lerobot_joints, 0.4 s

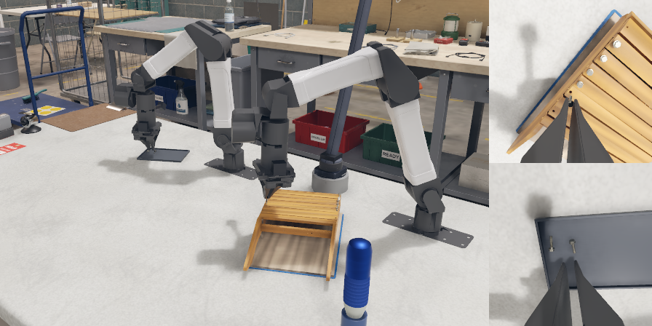R joints -67 4 121 51 90 -102, 138 -587 29, 3 -4 -100, -57 82 -5, 10. L joints 46 19 89 70 90 98, 289 0 93, 3 -3 -100, -79 61 -4, 6. Camera 1151 657 618, -71 -59 -38, -64 77 -2
{"right_j1.pos": -66.7, "right_j2.pos": 4.5, "right_j3.pos": 121.4, "right_j4.pos": 51.5, "right_j5.pos": 89.6, "right_j6.pos": -101.8, "right_grip.pos": 13, "left_j1.pos": 46.2, "left_j2.pos": 19.2, "left_j3.pos": 88.5, "left_j4.pos": 69.8, "left_j5.pos": 90.4, "left_j6.pos": 98.2, "left_grip.pos": 8}

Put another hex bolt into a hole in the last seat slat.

{"right_j1.pos": -67.3, "right_j2.pos": 4.9, "right_j3.pos": 121.9, "right_j4.pos": 50.7, "right_j5.pos": 89.6, "right_j6.pos": -102.2, "right_grip.pos": 13, "left_j1.pos": 46.2, "left_j2.pos": 19.2, "left_j3.pos": 88.6, "left_j4.pos": 69.8, "left_j5.pos": 90.3, "left_j6.pos": 98.3, "left_grip.pos": 3}
